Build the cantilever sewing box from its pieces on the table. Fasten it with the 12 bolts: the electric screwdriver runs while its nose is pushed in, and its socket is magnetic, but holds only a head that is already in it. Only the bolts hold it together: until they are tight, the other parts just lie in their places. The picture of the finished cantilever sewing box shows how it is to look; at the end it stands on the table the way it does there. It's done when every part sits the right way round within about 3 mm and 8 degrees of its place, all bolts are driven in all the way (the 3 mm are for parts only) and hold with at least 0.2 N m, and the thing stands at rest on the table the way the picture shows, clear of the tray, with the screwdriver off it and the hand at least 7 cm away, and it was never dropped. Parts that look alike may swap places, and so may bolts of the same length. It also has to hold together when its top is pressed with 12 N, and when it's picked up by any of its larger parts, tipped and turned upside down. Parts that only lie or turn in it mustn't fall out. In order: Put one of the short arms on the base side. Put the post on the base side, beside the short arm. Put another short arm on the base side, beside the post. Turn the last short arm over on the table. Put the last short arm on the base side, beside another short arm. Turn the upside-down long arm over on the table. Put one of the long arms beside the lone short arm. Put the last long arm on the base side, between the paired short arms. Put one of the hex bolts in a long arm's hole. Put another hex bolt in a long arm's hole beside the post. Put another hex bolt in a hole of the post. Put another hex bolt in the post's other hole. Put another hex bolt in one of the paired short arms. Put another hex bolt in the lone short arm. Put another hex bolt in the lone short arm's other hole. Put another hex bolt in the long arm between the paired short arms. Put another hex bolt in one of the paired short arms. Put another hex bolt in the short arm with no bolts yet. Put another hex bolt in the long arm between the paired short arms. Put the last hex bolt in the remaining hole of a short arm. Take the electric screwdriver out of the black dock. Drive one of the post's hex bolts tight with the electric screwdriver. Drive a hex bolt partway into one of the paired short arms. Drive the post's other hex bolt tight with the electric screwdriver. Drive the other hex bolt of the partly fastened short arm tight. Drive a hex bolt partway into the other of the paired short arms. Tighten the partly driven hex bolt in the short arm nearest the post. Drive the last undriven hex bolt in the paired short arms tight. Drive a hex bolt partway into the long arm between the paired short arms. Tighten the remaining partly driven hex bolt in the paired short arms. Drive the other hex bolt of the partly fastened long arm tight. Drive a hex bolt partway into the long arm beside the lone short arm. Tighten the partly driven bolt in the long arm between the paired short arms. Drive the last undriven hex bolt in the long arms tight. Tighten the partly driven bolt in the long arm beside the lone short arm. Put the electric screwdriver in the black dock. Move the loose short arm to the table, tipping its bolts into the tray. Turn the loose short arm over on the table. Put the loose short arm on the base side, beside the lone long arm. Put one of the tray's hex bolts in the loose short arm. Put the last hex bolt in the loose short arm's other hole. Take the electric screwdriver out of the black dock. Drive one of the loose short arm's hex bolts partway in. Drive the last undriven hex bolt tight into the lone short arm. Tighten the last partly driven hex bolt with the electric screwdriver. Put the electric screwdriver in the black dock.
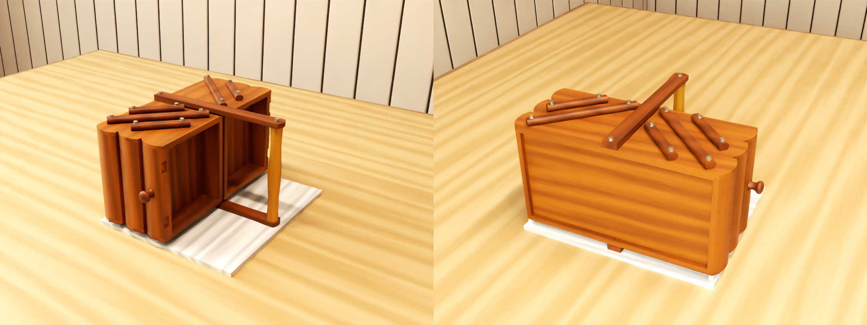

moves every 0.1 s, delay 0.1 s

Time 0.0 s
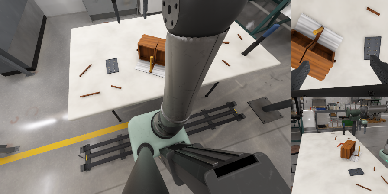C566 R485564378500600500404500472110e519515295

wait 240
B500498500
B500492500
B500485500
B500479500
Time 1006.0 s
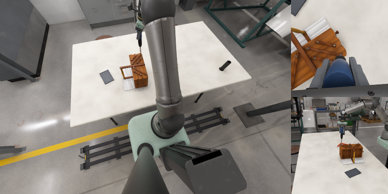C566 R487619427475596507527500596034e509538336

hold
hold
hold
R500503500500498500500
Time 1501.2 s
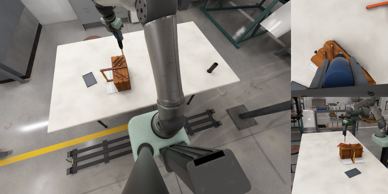C566 R459605407512597520587500450034e509531326

R540494501500504500500
R547496499500505500500
R549498499500506500500
R549499499500506500500
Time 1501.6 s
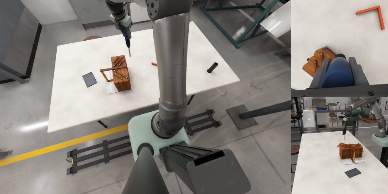C566 R476604407512597520583501445034e517526320

R550500500500506500500
R551501501500505500500
R551501501500505500500
R550501500500506499500
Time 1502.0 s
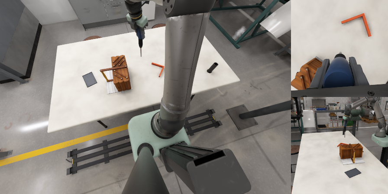C566 R501604407514597518578501437034e524522315

R550501500500506499500
R550501500499506500500
R551501500500506500500
R550502500500505500500
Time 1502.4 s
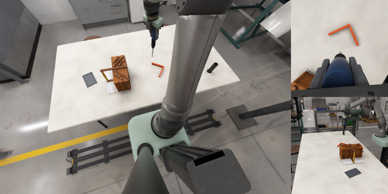C566 R520605407516597517572500431034e530521313

R549502499500505500500
R549502500500506499500
R549502500500506499500
R549503500500505500500
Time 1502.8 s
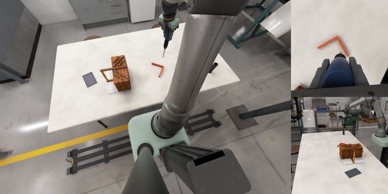C566 R545607407518597515565500424034e535521313

R550503500500505500500
R551503500500506500500
R550503501500506500500
R549503501500505500500
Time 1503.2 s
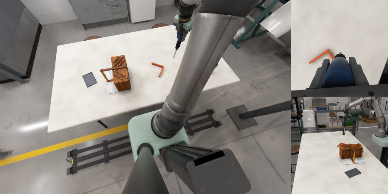C566 R567609408518597513559500419034e542523315

R549504501500505499500
R550505501501506499500
R550505501501506500500
R550505500500506500500
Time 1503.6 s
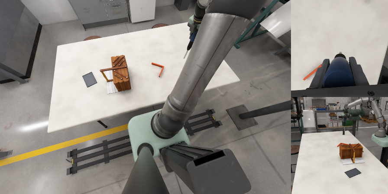C566 R587611408520597512552500415034e550527320

R549504500500505500500
R549504500500505500500
R550504499500506500500
R550505499500506499500
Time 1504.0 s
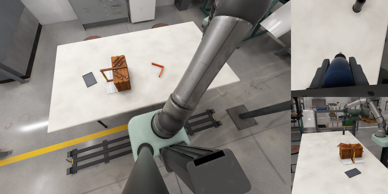C566 R611613408520597510544500410034e559533325

R549505500500505499500
R548505501500505500500
R548506501501506500500
R547507501501505499500
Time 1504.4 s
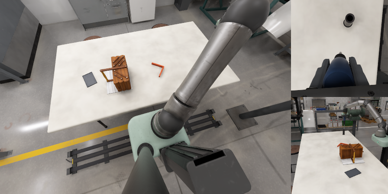C566 R633616409521597508536500407034e570543330

R543507501500505499500
R539507500500505500500
R533507500500503500500
R528507500500503499500
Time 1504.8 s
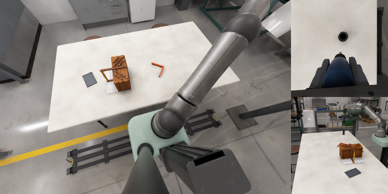C566 R649619409521597507530500405034e581556335

R520507501
R514507500501502500500
R507504499
R502501500500500500500
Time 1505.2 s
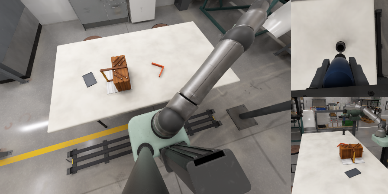C566 R657623409522597507527500404034e585562337

hold
hold
hold
hold
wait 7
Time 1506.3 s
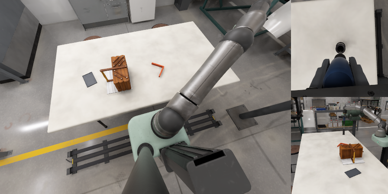C566 R657623409522597507528500404034e585563337

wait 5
R501500500
R506502501
R510504502
R511507503
R509510502
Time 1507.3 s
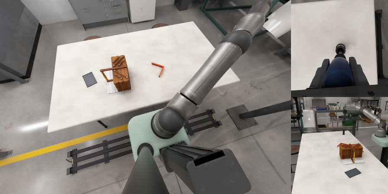C566 R660624410522597506528500404034e588569338

R505515501
R502519500
R500522500
R499525500
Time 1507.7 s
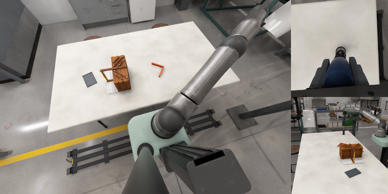C566 R662633410522597507528500404034e589572339

R499525500
R499524500
R500521499
R500517499
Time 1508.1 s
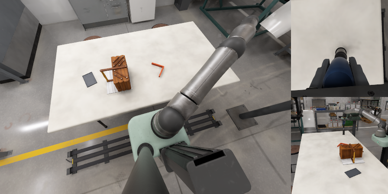C566 R662645410522597507528500404034e589574340

R500512499
R499508500
R499504500
hold
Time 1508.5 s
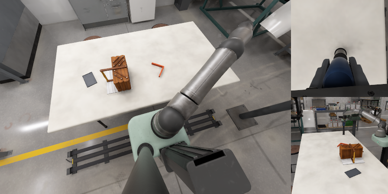C566 R662649410522597507528500404034e590575340

hold
hold
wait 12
R500501500
R500504500
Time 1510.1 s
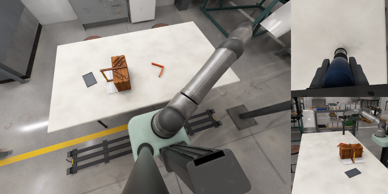C566 R662649410522597507528500404034e590575340

R500506500e499508501
R500499500e500500500
hold
hold
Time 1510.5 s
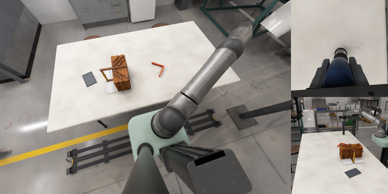C566 R662650410522597506528500404034e590575340

hold
hold
hold
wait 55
R499499499
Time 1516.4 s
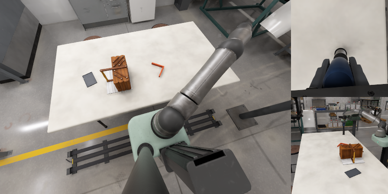C566 R662649410522597506528500404034e590575340

R497498499
R497498499
R497498499
R498499499
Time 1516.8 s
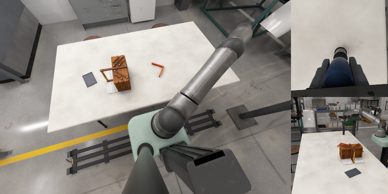C566 R660649410522597507528500404034e589573340

hold
hold
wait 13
R500500500
R500502500
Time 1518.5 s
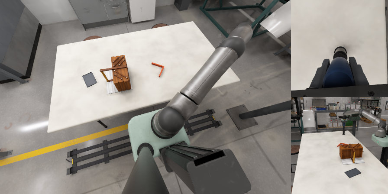C566 R660650410522597507528500404034e589573340

R500505500e500506500
R500506500
R500504500
R500501500
